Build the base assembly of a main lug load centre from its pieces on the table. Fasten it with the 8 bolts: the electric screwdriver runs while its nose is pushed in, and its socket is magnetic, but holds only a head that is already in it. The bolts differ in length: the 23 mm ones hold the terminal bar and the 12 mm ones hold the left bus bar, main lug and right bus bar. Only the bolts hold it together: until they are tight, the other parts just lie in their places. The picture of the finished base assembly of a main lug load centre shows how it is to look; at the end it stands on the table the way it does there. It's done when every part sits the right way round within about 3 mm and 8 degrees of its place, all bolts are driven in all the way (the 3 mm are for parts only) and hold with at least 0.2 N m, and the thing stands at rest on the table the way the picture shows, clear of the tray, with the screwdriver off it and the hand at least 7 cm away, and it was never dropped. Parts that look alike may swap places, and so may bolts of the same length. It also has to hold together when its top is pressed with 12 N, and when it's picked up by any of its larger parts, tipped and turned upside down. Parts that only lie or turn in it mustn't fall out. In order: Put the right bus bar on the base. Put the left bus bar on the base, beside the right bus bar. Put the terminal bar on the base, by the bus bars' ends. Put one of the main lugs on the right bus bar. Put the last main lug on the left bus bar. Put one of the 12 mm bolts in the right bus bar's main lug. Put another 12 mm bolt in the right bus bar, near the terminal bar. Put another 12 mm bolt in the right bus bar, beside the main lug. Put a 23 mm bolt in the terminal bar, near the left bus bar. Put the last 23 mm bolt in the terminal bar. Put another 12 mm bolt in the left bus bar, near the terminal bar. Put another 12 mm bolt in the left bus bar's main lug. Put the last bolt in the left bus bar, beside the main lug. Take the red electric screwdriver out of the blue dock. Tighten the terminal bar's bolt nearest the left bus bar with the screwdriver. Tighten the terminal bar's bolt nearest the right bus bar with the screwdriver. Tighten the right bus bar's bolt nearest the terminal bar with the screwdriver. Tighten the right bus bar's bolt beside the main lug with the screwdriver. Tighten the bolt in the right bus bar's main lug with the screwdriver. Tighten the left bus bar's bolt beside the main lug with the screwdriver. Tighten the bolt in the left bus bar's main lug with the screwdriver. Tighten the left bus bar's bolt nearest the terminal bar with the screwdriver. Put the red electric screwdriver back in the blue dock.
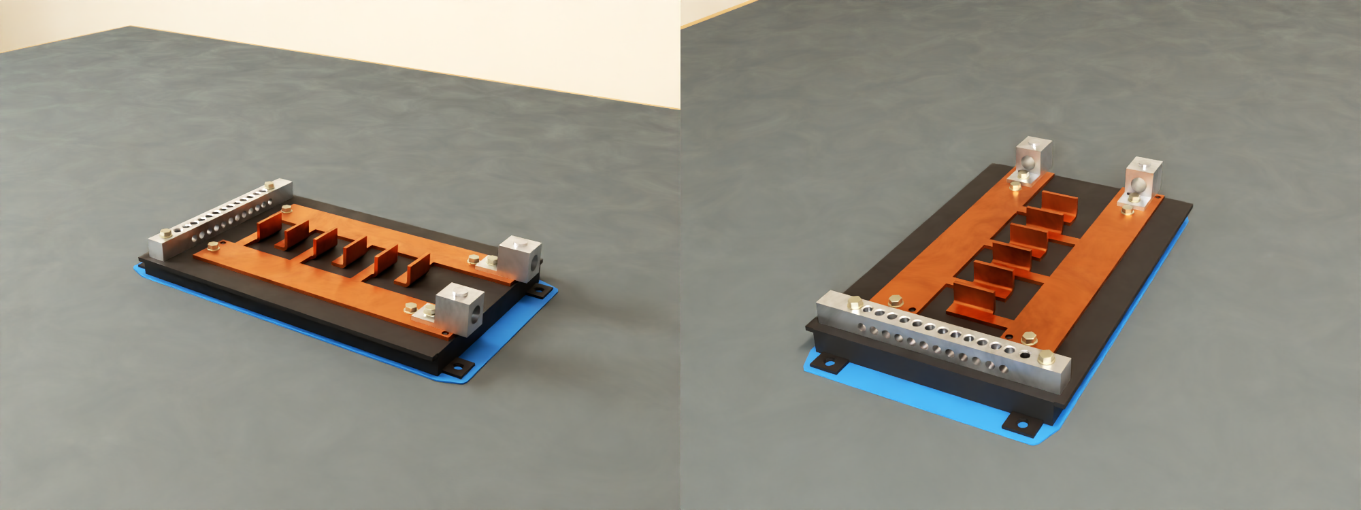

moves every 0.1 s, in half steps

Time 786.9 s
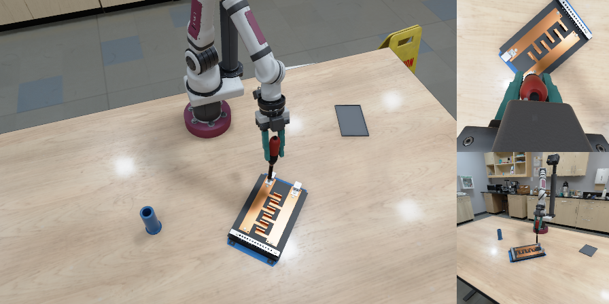C554 R530700390510594469404500471030

hold
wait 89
R500500500
R498502500
R498504500
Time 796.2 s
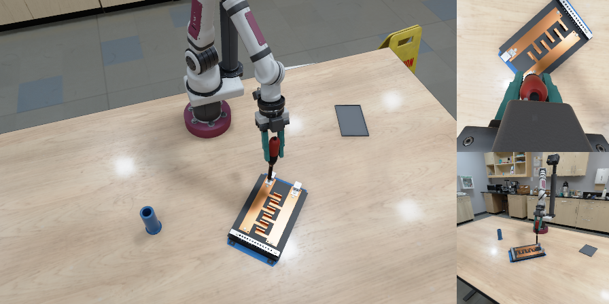C554 R529701390510594469404500471030

R498506501
R500508502
R500508500
R500506500
